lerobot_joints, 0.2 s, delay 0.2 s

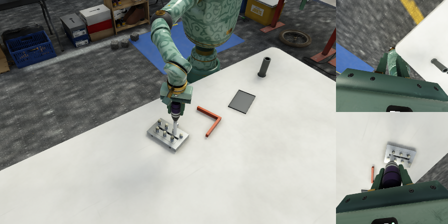R joints 55 83 -45 54 120 -109 64, 353 -722 208, -1 0 -100, -87 -50 0, 37. L joints 60 69 -40 119 139 -139 114, 400 360 267, 0 0 -100, 30 -95 -1, 24. Torso joints 328. Base. Camera 758 -1227 911, -45 51 -74, 75 66 0
{"right_j1.pos": 54.6, "right_j2.pos": 82.9, "right_j3.pos": -44.7, "right_j4.pos": 53.7, "right_j5.pos": 119.6, "right_j6.pos": -109.2, "right_j7.pos": 63.9, "right_grip.pos": 34, "left_j1.pos": 59.6, "left_j2.pos": 69.2, "left_j3.pos": -39.8, "left_j4.pos": 118.9, "left_j5.pos": 139.1, "left_j6.pos": -139.5, "left_j7.pos": 114.2, "left_grip.pos": 22, "t1.pos": 327.9, "forward.pos": 0.0, "left.pos": 0.0, "turn_left.pos": 0.0}

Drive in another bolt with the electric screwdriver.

{"right_j1.pos": 54.4, "right_j2.pos": 82.4, "right_j3.pos": -44.5, "right_j4.pos": 51.2, "right_j5.pos": 118.6, "right_j6.pos": -108.5, "right_j7.pos": 61.5, "right_grip.pos": 25, "left_j1.pos": 59.6, "left_j2.pos": 69.2, "left_j3.pos": -39.8, "left_j4.pos": 118.9, "left_j5.pos": 139.0, "left_j6.pos": -139.5, "left_j7.pos": 114.1, "left_grip.pos": 22, "t1.pos": 328.0, "forward.pos": 0.1, "left.pos": 0.0, "turn_left.pos": 0.0}
